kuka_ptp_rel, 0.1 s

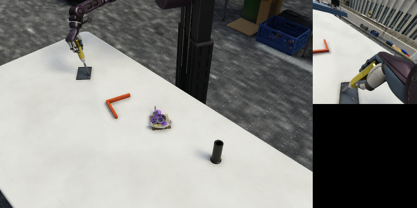R joints 48 27 -55 74 77 -52 -10, 556 -32 166, -17 29 -94, 74 66 7, 21, tips 12 13 104, 20 44 105, 4 47 105, -8 36 47, -18 35 42. Torso joints 769. Base. Camera 694 1565 1164, -25 -70 -66, -94 34 1

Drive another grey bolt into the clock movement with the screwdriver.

PTP_REL {A1 0.01, A2 -0.35, A3 0.90, A4 -2.40, A5 1.13, A6 -0.10, A7 1.47}
GRIP(5.8)
